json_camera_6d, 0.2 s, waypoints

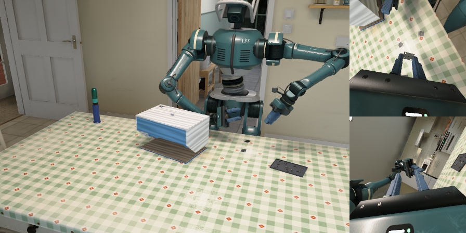R 326 -14 1634, 68 -20 -70, -2 96 -29, 36. L 469 23 1574, -51 73 45, 79 18 59, 25. Base. Camera 757, 0 -93 -36
{"right": {"position": [0.326, -0.014, 1.634], "rotation": [-0.729, -0.213, -0.650, -0.023, 0.957, -0.288], "gripper": 0.036}, "left": {"position": [0.469, 0.023, 1.574], "rotation": [-0.352, -0.655, 0.668, 0.785, 0.182, 0.592], "gripper": 0.025}, "base": [0.000, 0.000, 0.000]}

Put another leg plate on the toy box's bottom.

{"right": {"position": [0.338, -0.013, 1.626], "rotation": [-0.711, -0.225, -0.666, -0.028, 0.956, -0.292], "gripper": 0.036}, "left": {"position": [0.425, 0.001, 1.582], "rotation": [-0.307, -0.750, 0.587, 0.731, 0.209, 0.649], "gripper": 0.020}, "base": [0.000, 0.000, 0.000]}
